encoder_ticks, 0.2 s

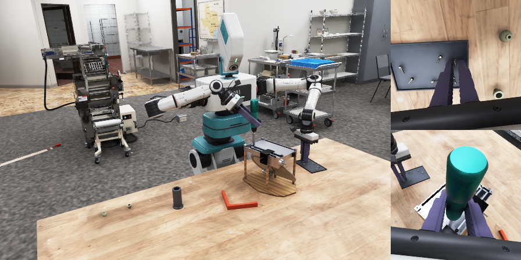R joints 97 61 -74 132 -97 60 32, 455 -92 302, 55 54 -64, 71 -71 1, 30. L joints 98 50 -117 107 -91 68 -36, 436 247 15, 0 0 -100, -100 4 0, 10. Torso joints 298. Base. Camera 1533 -942 768, -85 41 -34, 45 89 -5
3149,2747,1210,3551,942,2732,2414,30,3166,2613,712,3261,1014,2825,1634,10,298,0,0,2048

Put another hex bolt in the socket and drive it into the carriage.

3142,2748,1205,3552,935,2726,2414,0,3169,2613,714,3262,1017,2830,1633,16,298,0,0,2048
